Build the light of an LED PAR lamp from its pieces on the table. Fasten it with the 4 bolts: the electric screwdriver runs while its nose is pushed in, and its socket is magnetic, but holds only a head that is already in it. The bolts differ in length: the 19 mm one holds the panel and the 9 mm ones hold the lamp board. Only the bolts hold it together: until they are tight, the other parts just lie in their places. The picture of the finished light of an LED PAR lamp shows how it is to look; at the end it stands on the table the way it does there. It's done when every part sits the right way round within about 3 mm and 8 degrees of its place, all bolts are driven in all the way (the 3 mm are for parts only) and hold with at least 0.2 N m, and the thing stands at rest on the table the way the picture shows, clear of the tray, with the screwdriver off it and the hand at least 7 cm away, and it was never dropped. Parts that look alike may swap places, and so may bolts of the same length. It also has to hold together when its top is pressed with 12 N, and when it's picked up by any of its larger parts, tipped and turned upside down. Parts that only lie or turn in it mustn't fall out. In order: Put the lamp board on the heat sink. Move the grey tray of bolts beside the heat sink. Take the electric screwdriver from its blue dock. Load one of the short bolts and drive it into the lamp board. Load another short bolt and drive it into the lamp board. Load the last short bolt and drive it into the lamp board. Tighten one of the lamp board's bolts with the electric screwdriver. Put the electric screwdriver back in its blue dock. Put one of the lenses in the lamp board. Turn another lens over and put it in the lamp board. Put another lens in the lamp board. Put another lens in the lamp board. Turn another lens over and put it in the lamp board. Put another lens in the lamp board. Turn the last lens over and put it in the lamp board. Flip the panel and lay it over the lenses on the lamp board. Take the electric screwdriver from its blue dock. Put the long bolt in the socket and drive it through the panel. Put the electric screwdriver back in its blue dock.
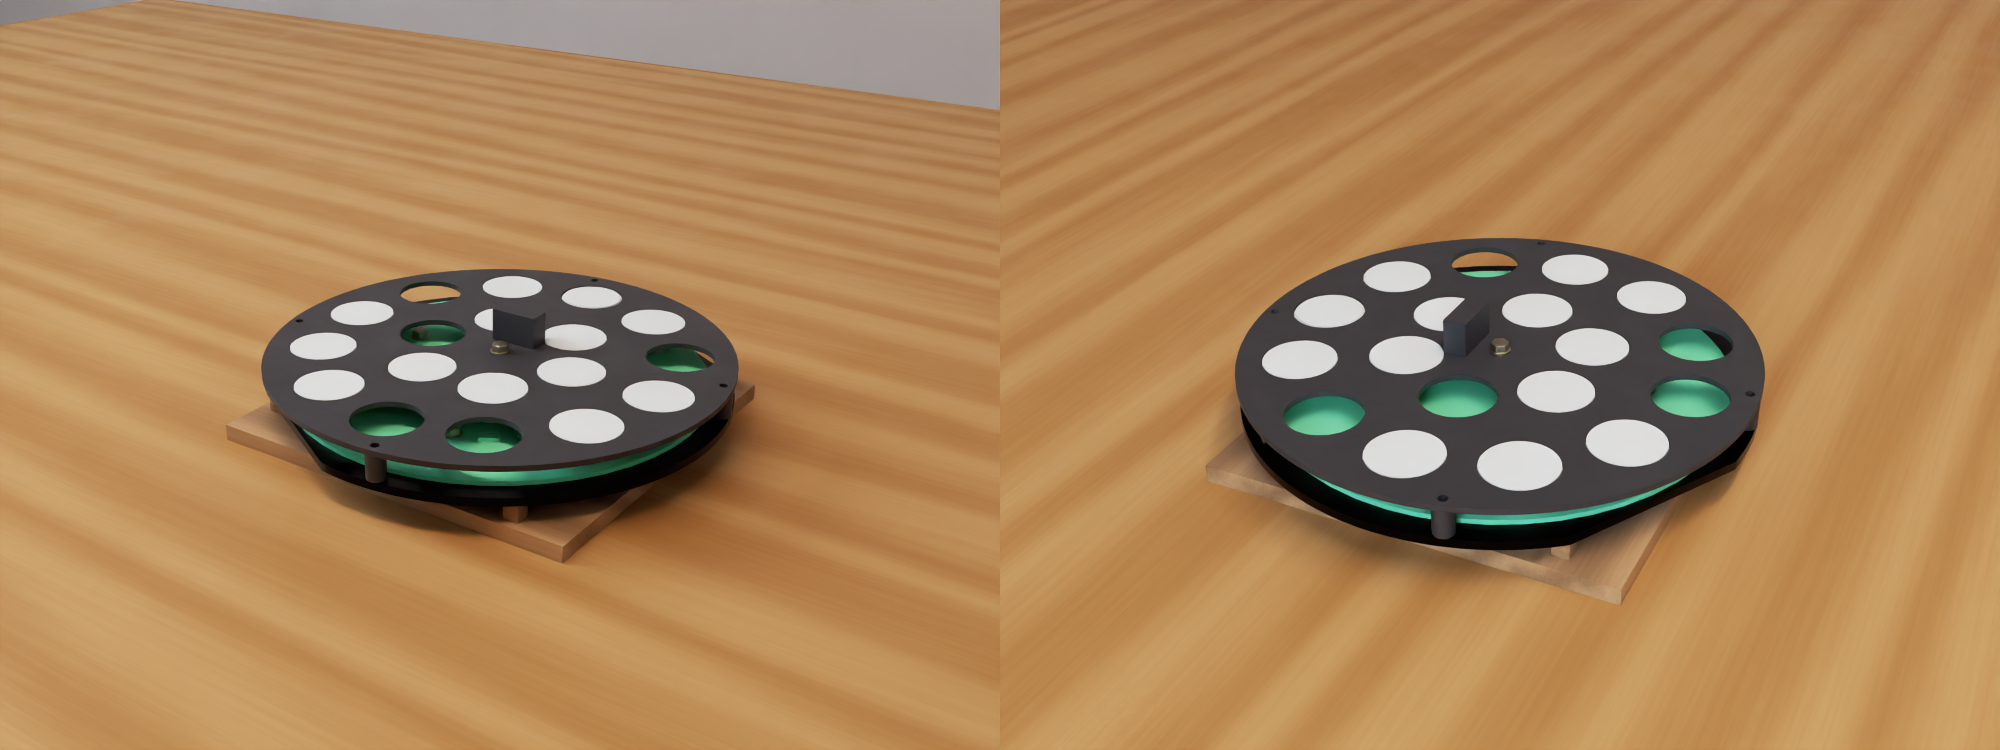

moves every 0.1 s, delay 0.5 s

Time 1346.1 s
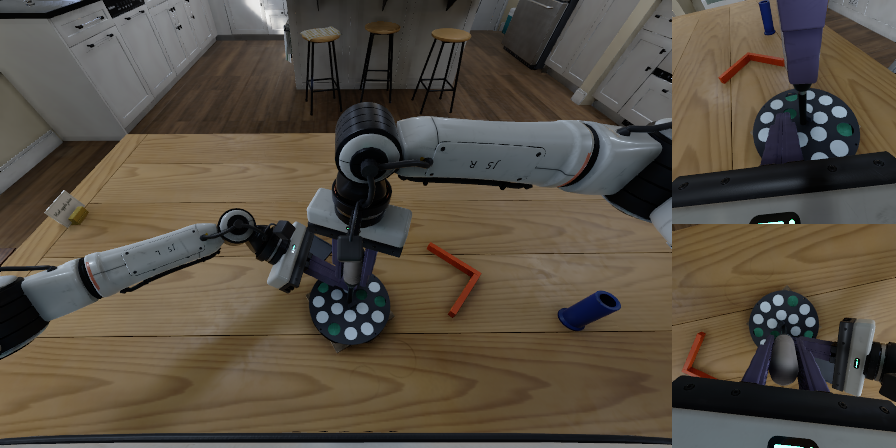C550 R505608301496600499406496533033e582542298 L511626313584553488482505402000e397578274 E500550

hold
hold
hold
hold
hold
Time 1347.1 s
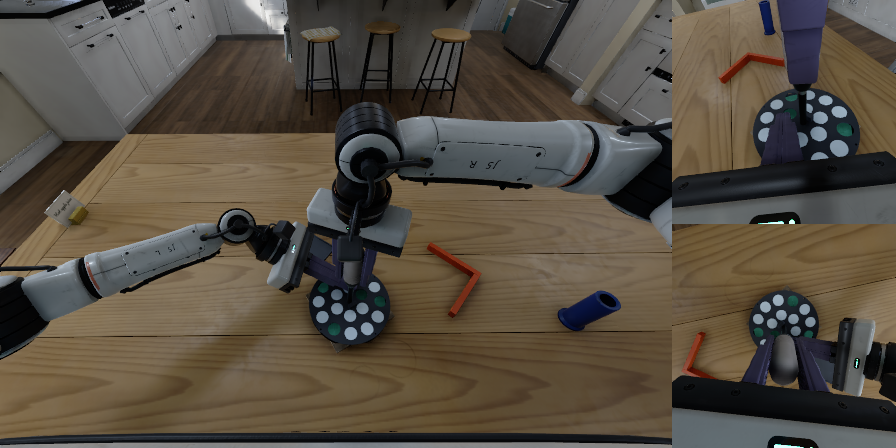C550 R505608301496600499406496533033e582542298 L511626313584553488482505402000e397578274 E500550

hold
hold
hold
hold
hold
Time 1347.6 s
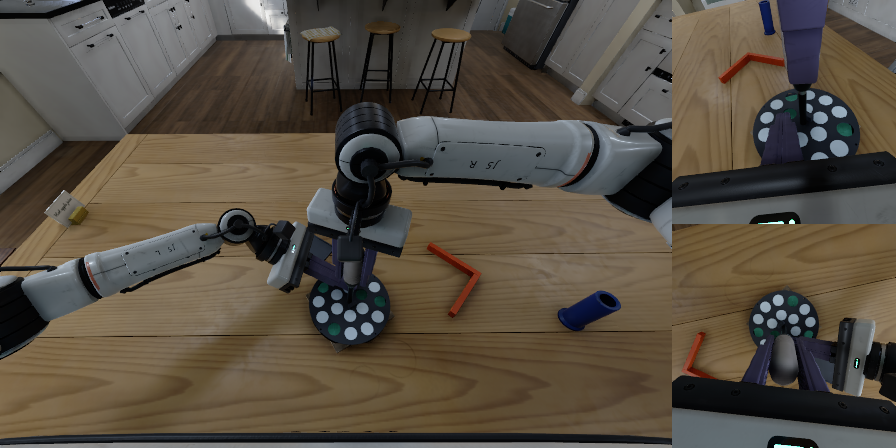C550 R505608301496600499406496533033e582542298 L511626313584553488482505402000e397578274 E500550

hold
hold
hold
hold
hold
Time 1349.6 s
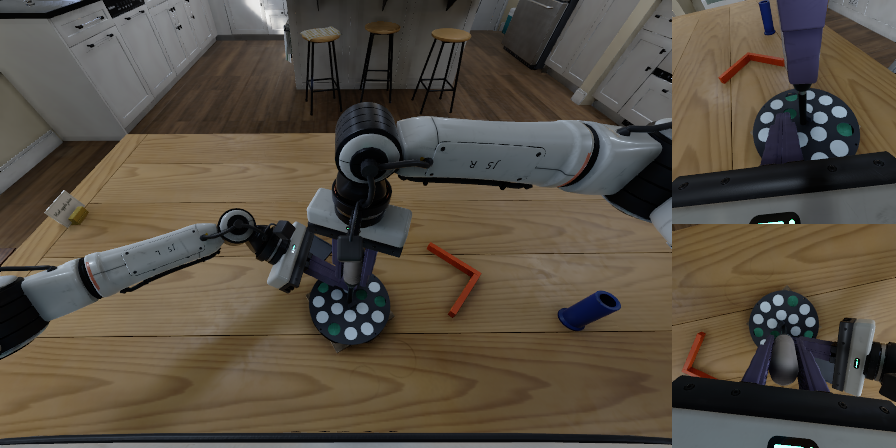C550 R505608301496600499406496533033e582542298 L511626313584553488482505402000e397578274 E500550

R501489501
hold
hold
hold
hold
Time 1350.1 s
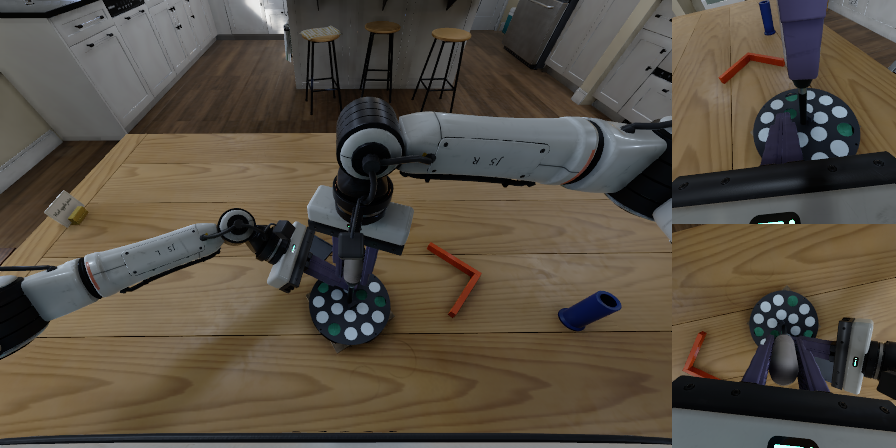C550 R506606301496600499406496533033e583541297 L511626313584553487482505402000e397578274 E500550

hold
hold
hold
hold
hold
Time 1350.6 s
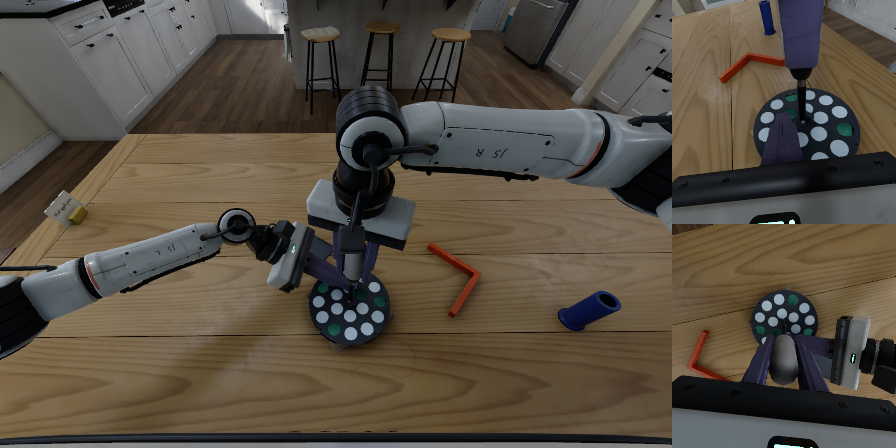C550 R506604301496600499406496533033e582540297 L511626313584553487482505402000e397578274 E500550

hold
hold
hold
hold
hold
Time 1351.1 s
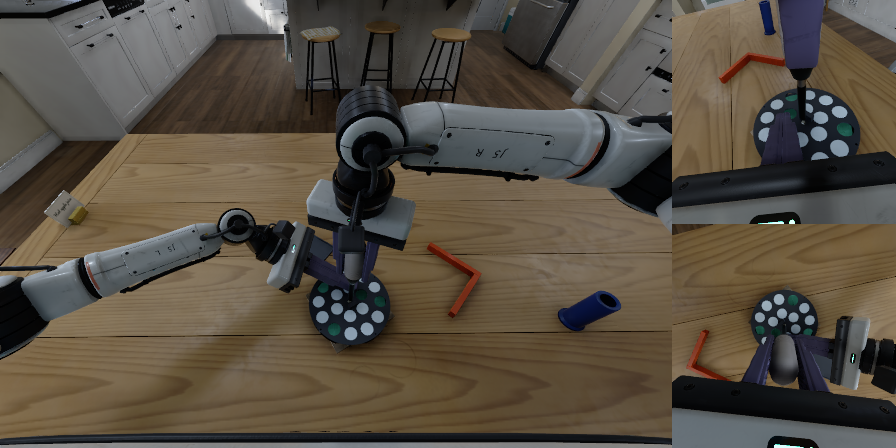C550 R506604301496600499406496533033e582540298 L511626313584553487482505402000e397578274 E500550

hold
hold
hold
hold
hold
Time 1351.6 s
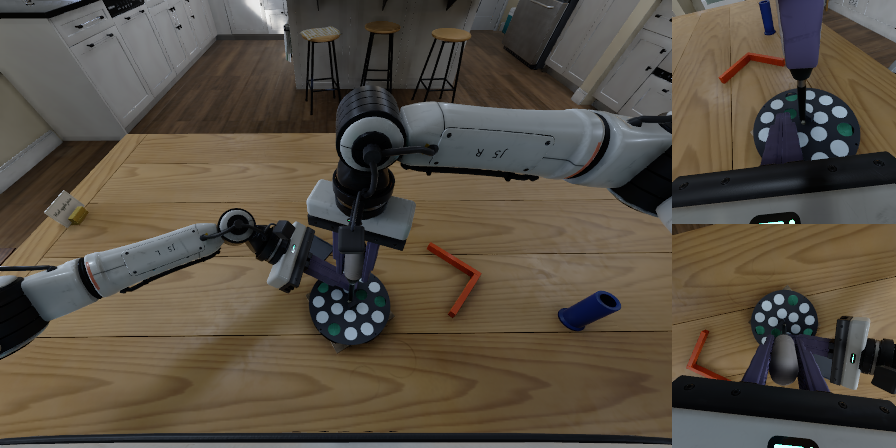C550 R506604301496600499406496533033e582540298 L511626313584553487482505402000e397578274 E500550

hold
hold
hold
hold
hold
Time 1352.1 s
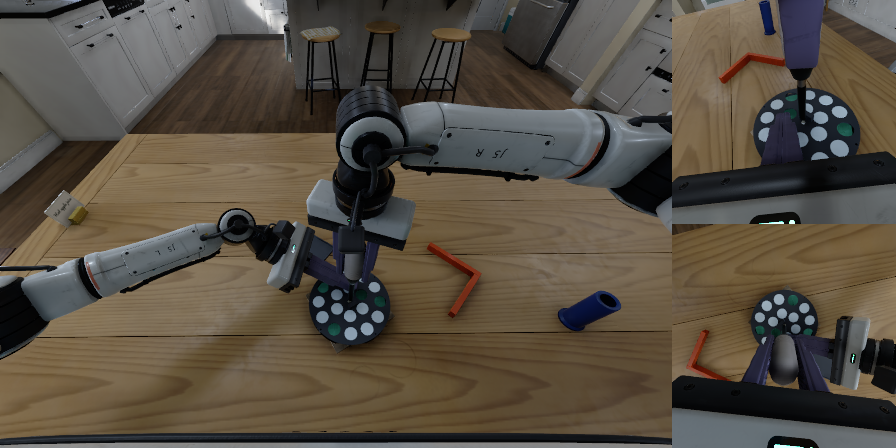C550 R506604301496600499406496533033e582540298 L511626313584553487482505402000e397578274 E500550

hold
hold
hold
hold
hold
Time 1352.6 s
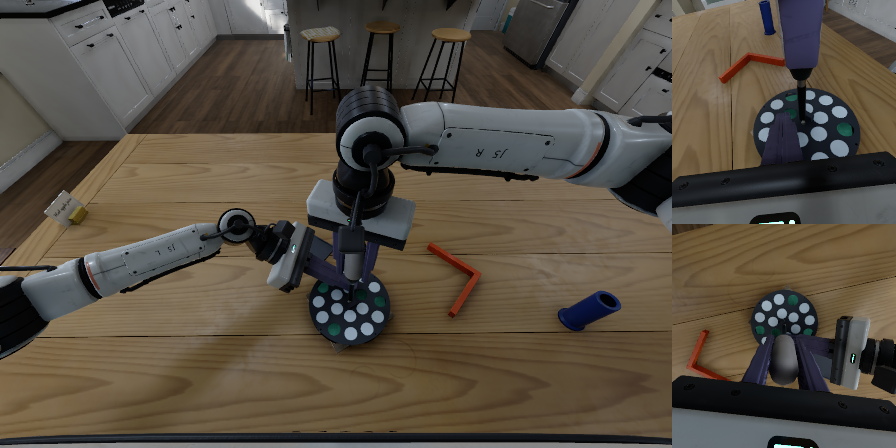C550 R506604301496600499406496533033e582540298 L511626313584553487482505402000e397578274 E500550

hold
hold
hold
hold
hold
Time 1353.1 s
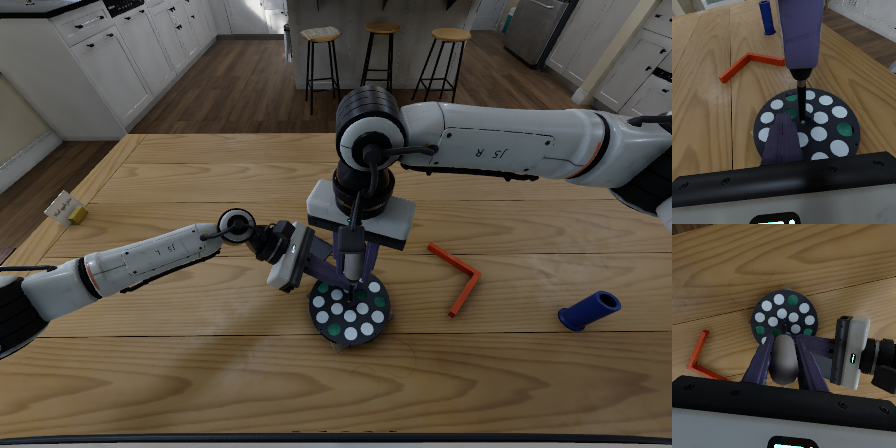C550 R506604301496600499406496533033e582540298 L511626313584553487482505402000e397578274 E500550

hold
hold
hold
hold
hold
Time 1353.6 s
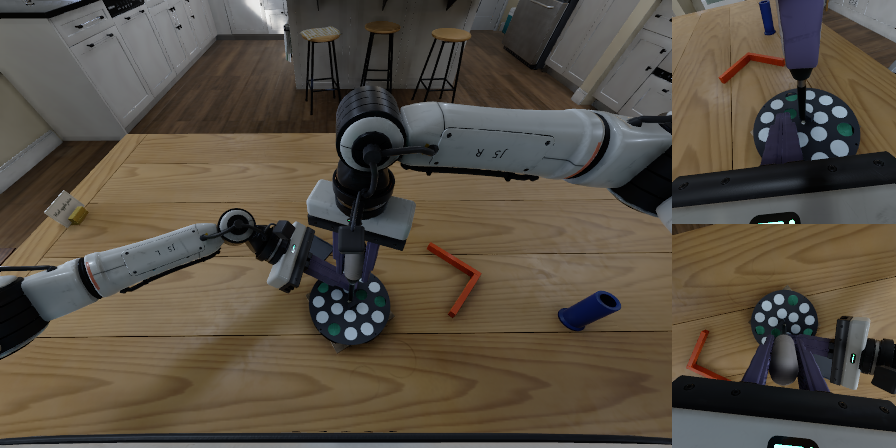C550 R506604301496600499406496533033e582540298 L511626313584553487482505402000e397578274 E500550

hold
hold
hold
hold
hold
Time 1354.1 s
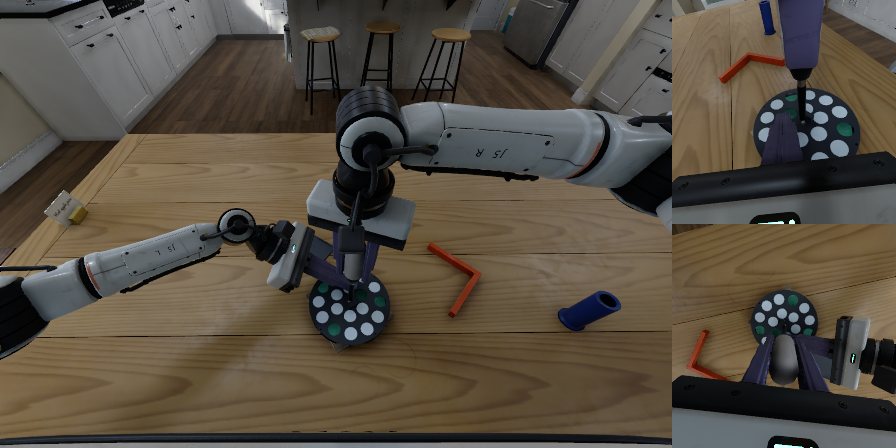C550 R506604301496600499406496533033e582540298 L511626313584553487482505402000e397578274 E500550

hold
hold
hold
hold
hold
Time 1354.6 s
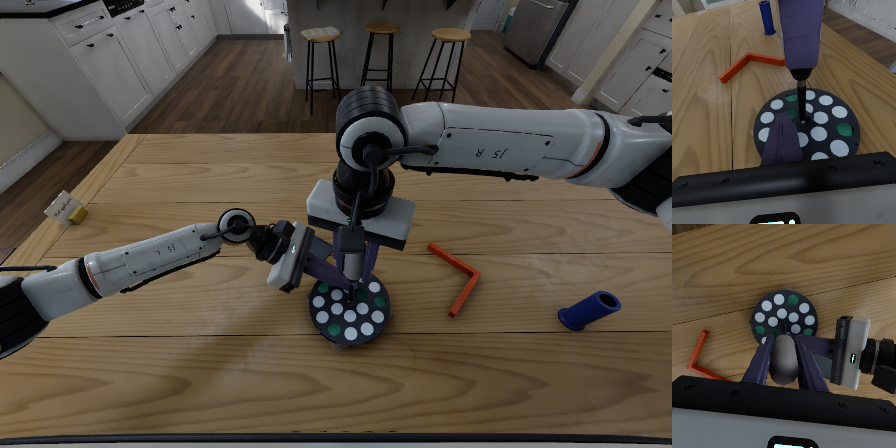C550 R506604301496600499406496533033e582540298 L511626313584553487482505402000e397578274 E500550

hold
hold
hold
hold
hold
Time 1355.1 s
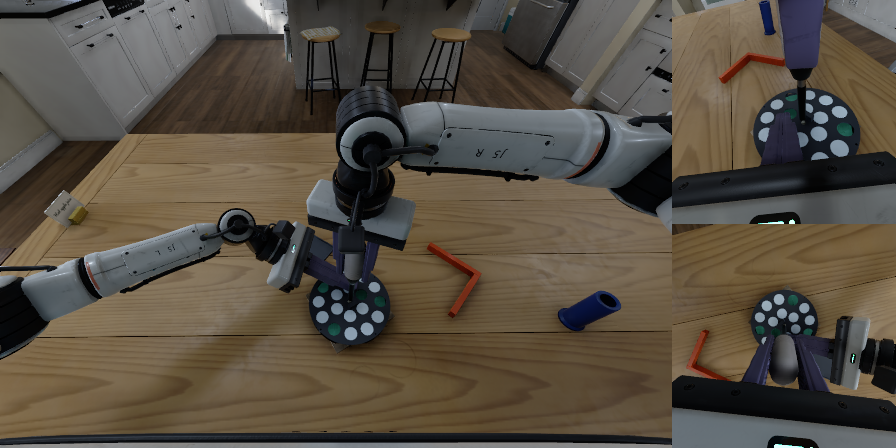C550 R506604301496600499406496533033e582540298 L511626313584553487482505402000e397578274 E500550

hold
hold
hold
hold
hold
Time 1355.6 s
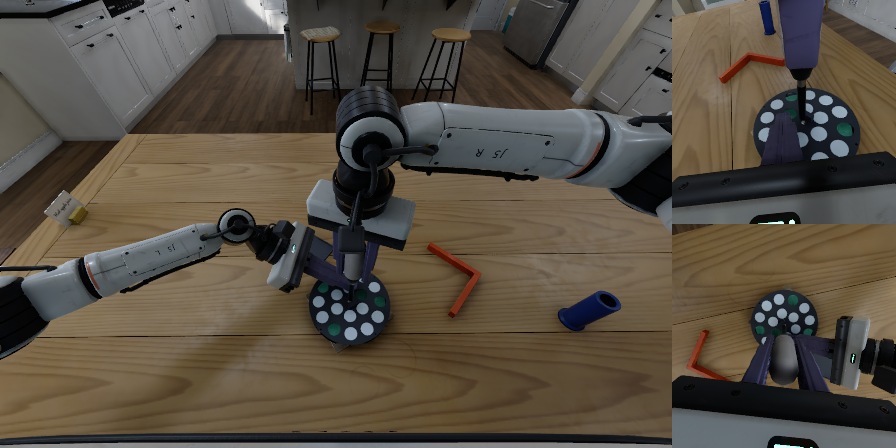C550 R506604301496600499406496533033e582540298 L511626313584553487482505402000e397578274 E500550

hold
hold
hold
hold
hold
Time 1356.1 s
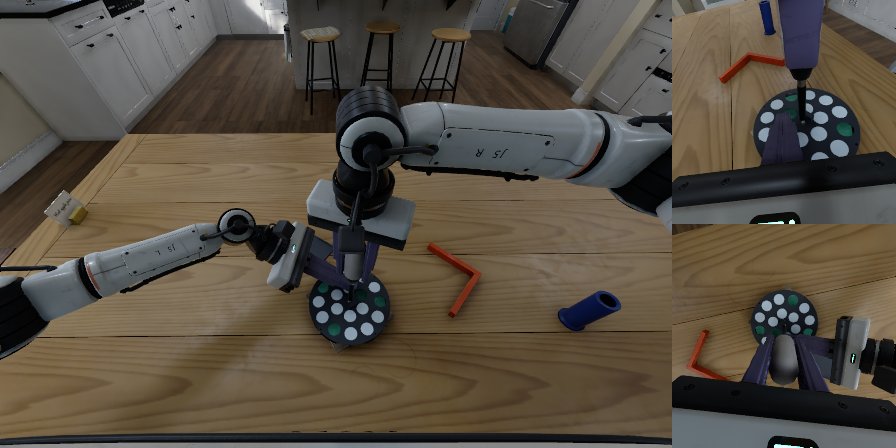C550 R506604301496600499406496533033e582540298 L511626313584553487482505402000e397578274 E500550

hold
hold
hold
hold
hold
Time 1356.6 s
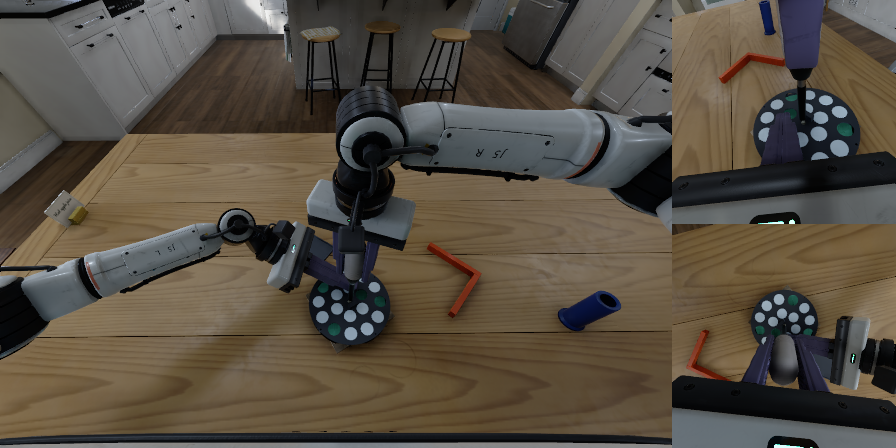C550 R506604301496600499406496533033e582540298 L511626313584553487482505402000e397578274 E500550

hold
hold
hold
hold
hold
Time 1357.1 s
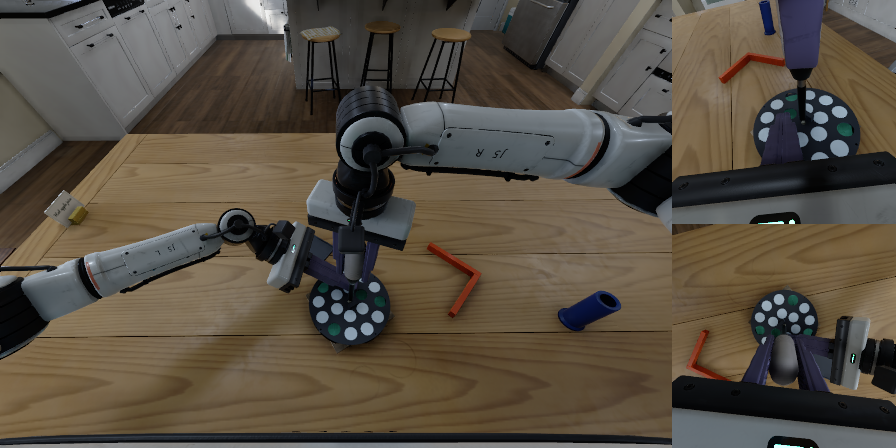C550 R506604301496600499406496533033e582540298 L511626313584553487482505402000e397578274 E500550

hold
R500499500
R500491500
R502479501
R514475500500504500500 L498498499
